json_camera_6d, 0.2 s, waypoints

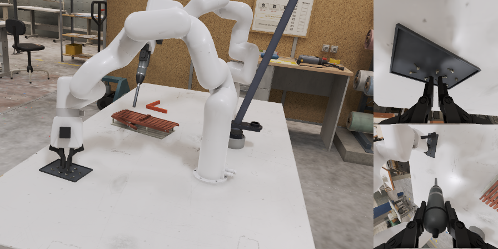R -168 -264 1350, -14 93 -34, 2 35 94, 35. L -405 124 1142, -5 100 3, 98 4 19, 8. Camera 593, 10 -93 -35
{"right": {"position": [-0.168, -0.264, 1.350], "rotation": [-0.989, -0.129, 0.068, 0.018, 0.350, 0.937], "gripper": 0.035}, "left": {"position": [-0.405, 0.124, 1.142], "rotation": [-0.187, -0.040, 0.982, 0.981, 0.041, 0.189], "gripper": 0.008}}

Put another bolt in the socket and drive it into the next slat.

{"right": {"position": [-0.168, -0.265, 1.350], "rotation": [-0.989, -0.130, 0.067, 0.017, 0.354, 0.935], "gripper": 0.020}, "left": {"position": [-0.405, 0.123, 1.143], "rotation": [-0.171, -0.039, 0.985, 0.984, 0.047, 0.173], "gripper": 0.009}}
